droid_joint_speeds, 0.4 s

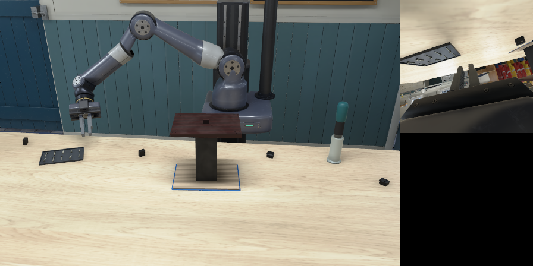R joints 80 69 58 58 78 54, 335 -507 70, 78 29 -55, -34 94 0, 13. Torso joints 466. Base. Camera 1507 50 649, -90 -11 -43, -11 99 -1

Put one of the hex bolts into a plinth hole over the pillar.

[-0.04, 0.03, -0.10, -0.06, -0.02, 0.08, 0.88, 0.000, 0.000, 0.000, 0.000]
